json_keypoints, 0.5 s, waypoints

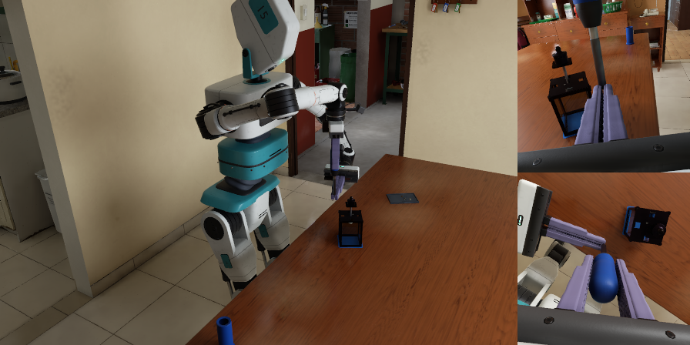R 365 32 1019, 0 -1 -100, 48 -88 1, 32. L 362 43 887, 26 -94 -20, -96 -27 0, 2. Base. Camera 1050 -1384 1700, -53 74 -41, 82 56 -5
{"right": {"points": [365.2, 32.9, 1138.9, 353.0, 54.8, 1018.8, 377.9, 9.7, 1019.1]}, "left": {"points": [330.0, 156.6, 910.3, 351.2, 40.4, 886.8, 372.2, 46.2, 886.8]}, "base": [0.0, 0.0, 0.000]}

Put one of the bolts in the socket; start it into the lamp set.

{"right": {"points": [365.1, 32.8, 1138.5, 355.2, 50.6, 1018.4, 375.3, 14.2, 1018.6]}, "left": {"points": [330.0, 156.5, 910.8, 344.5, 38.2, 887.8, 378.9, 47.9, 887.8]}}
